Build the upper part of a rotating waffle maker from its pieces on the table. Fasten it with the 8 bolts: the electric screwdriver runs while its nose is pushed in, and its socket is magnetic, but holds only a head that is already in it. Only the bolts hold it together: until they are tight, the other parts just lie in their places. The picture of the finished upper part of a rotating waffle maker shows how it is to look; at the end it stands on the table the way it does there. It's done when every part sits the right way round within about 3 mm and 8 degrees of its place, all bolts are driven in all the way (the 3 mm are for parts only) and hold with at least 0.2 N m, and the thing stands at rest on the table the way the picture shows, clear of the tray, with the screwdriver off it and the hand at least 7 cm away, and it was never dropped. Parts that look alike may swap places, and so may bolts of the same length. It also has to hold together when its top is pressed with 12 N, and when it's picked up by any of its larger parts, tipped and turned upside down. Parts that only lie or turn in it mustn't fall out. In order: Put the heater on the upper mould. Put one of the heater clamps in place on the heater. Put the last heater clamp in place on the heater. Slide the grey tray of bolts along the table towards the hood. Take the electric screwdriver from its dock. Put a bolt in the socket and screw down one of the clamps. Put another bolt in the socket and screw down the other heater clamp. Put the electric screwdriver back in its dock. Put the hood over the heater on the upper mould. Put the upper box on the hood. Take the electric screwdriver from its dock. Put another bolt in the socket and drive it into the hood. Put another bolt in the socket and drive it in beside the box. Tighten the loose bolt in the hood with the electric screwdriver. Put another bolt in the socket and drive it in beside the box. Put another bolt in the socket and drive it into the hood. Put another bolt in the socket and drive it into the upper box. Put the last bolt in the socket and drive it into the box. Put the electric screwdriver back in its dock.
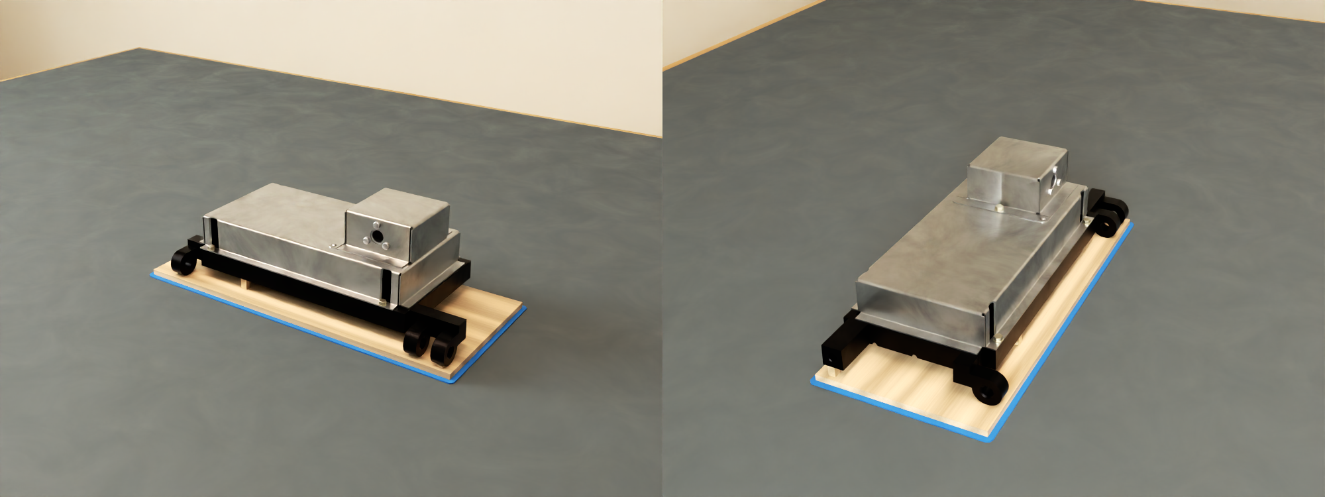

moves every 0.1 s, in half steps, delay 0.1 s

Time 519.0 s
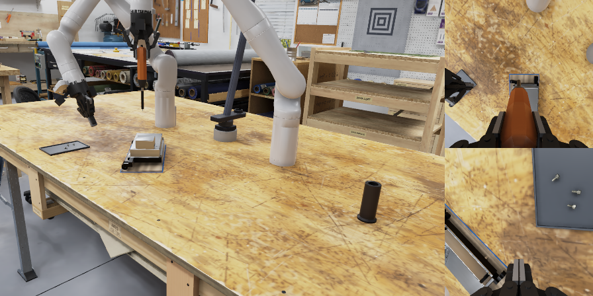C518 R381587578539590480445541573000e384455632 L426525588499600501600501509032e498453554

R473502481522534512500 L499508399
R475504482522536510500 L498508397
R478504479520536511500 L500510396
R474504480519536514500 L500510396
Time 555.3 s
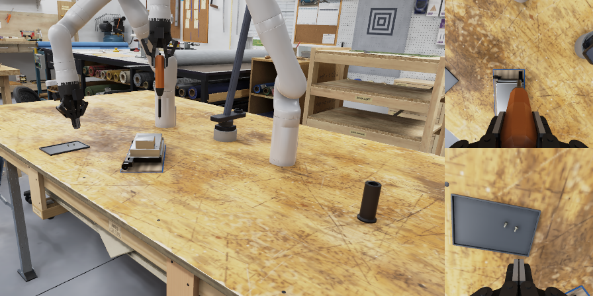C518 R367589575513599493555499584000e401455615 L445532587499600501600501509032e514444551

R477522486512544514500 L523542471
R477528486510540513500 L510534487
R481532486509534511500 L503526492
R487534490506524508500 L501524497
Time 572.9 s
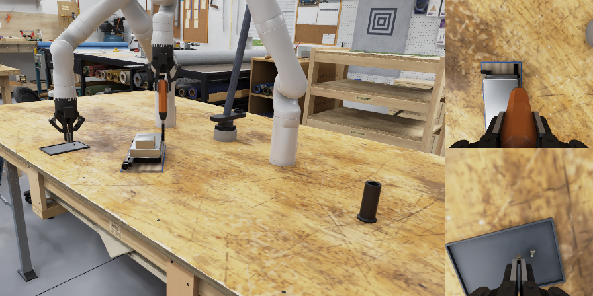C518 R361599573501600499580499560002e407461603 L448552581499600501600501509032e515444547

R521462515488454486500 L496438506
R524468516488452486500 L487428521
R524468516486452486500 L474420541
R522470512485454489500 L463426561
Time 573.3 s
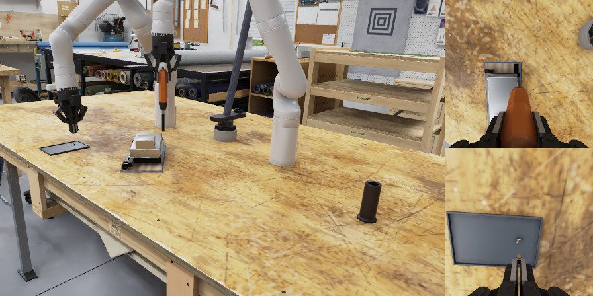C518 R365592576511599494558498581002e402456612 L447541582500600501600500510032e516443548

R521472513483456490500 L456438570
R521478515482456488500 L450452577
R521478515480456489500 L446460583
R521482515481456491500 L449470580
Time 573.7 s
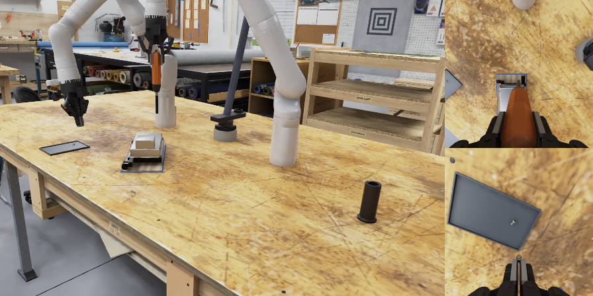C518 R370587579522597488527506596002e396453623 L438528596500600501600500510032e506448556

R523484514480456493500 L456476570
R521488515477458492500 L466482553
R521490513477460492500 L476490536
R521492513477462492500e463504541 L484498520
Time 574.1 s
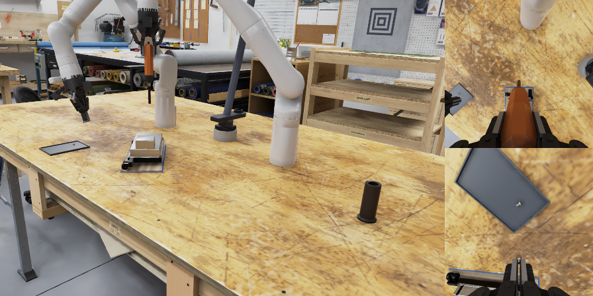C518 R375583582532593482496520598002e391451631 L429522611500600501600500510032e493457568

R521494513476460495500e457506548 L492502508
R520494516474460495500 L498504501
R521496515472462494500 L501504497
R521498515472462494500 L502500499
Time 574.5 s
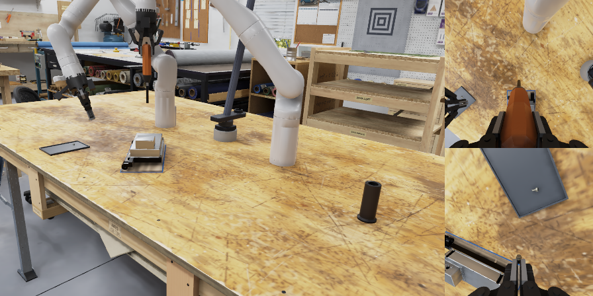C518 R380581585543587477466539585002e381453642 L427523613500600501600500510032e491459570

R521498515470462495500 L502500499
R521496515468462496500 L499500498
R522498517468464496500
R524498516467464499500
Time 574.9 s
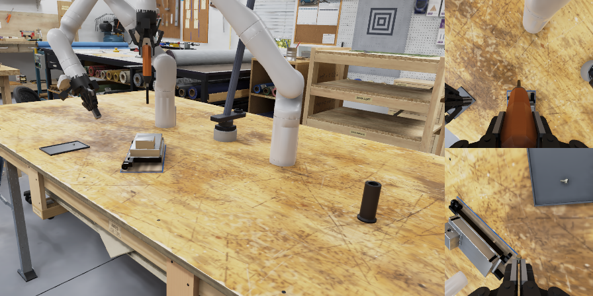C518 R384581588552581472448555565002e375455648 L427524613500600501600500510032e492459570

R523498514467464499500
R523498514464464497500
R524500516462466498500
R524500516461468499500
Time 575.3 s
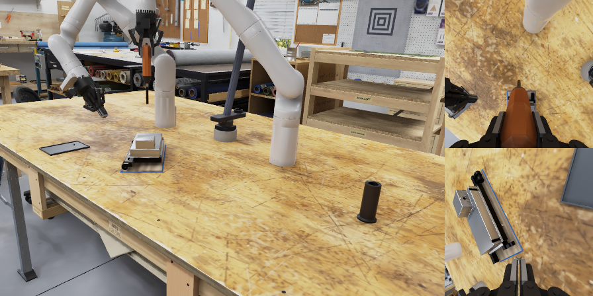C518 R390580591561573468435569534002e368460656 L427524613500600501600500510032e491459570

R523498514459468500500
R521498515458468502500
R522500517458468502500
R525500518455468501500
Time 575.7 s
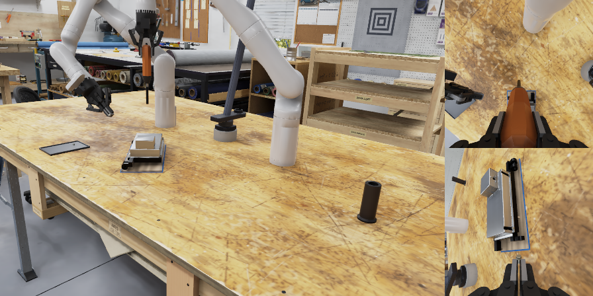C518 R395580595568563463431572495002e359467666 L427524613500600501600500510032e491459570

R525498518453468502500
R526498520451470503500
R526498520450472504500
R527500519447474503500
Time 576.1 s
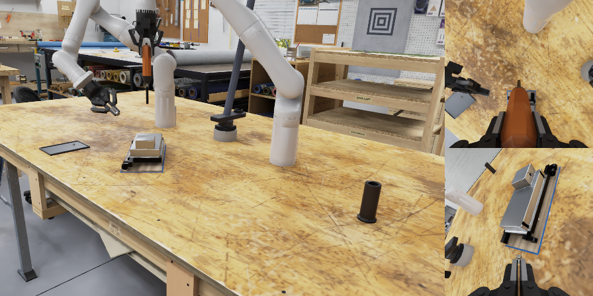C518 R400579599576551460435562456002e351478678 L427524613500600501600500510032e491459570

R527498519445474503500
R531498522443476504500
R533498523440478507500
R539500527442480507500
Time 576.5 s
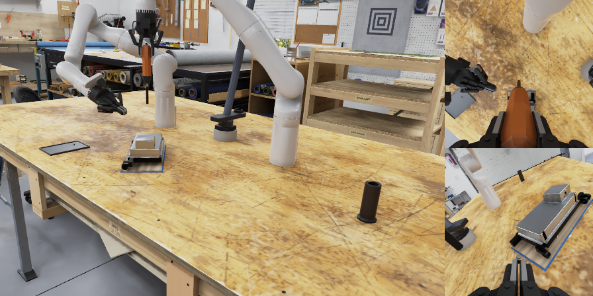C518 R406579603583536457445535424002e344494691 L427524613500600501600500510032e491459570

R549500536446482505500
R555500540463488505500
R553500539484496502500
R541506531496498502500
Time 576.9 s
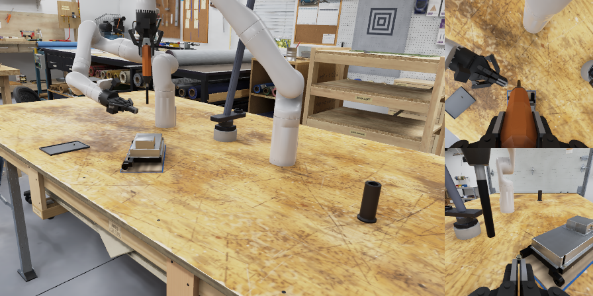C518 R416579610587523456455501411002e342511705 L427524613500600501600500510032e491459570

R528510521
R517510510
R510506504
R506504500
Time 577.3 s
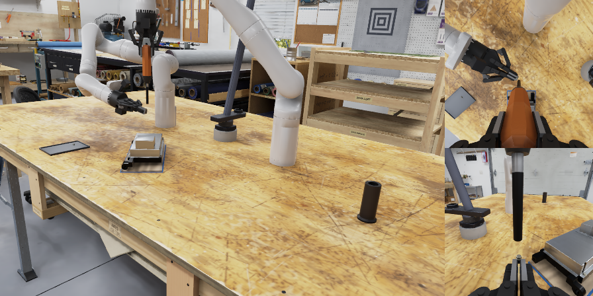C518 R423581615587523456455499410002e343514710 L427524613500600501600500510032e491459570

R506502498
hold
R504502498
hold
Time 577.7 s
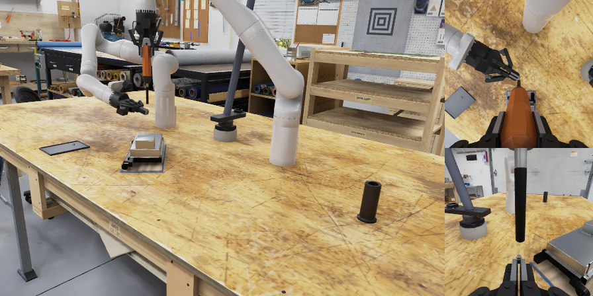C518 R424581615587523457456499410002e342514709 L427524613500600501600500510032e491459570

hold
hold
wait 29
L501500502
L501502502
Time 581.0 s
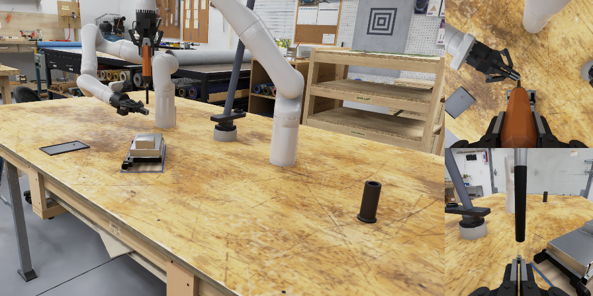C518 R424582615587523457456499410002e342514709 L427524613500600501600500510032e491459570

L503506501
L503510501
L500512500
L500512500
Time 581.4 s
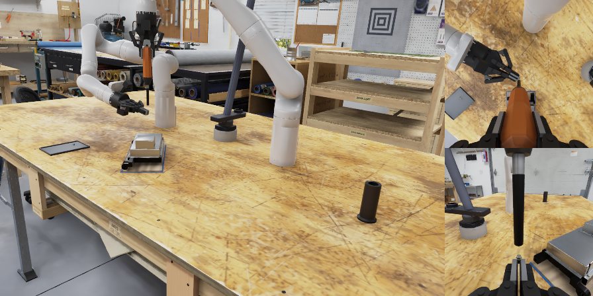C518 R424582615587523457456499410002e342514709 L427526614500600501600500510032e492458570

L500508500
R499498498 L500506500
L500506500
L500506500
